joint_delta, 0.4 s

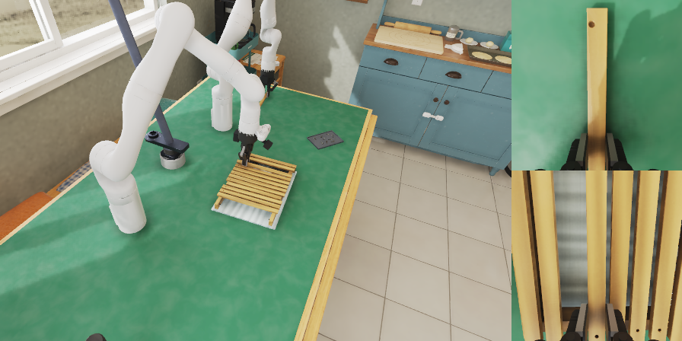R joints 78 42 29 98 -26 50 -32, 298 79 72, -3 -3 -100, 8 -100 3, 15. L joints -75 36 5 120 -7 23 -10, 136 695 26, 0 0 -100, 100 9 0, 15. Camera 678 -801 889, -26 69 -67, 92 40 5

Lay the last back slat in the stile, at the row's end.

R500499501499501502499504 L513427506476515617505497
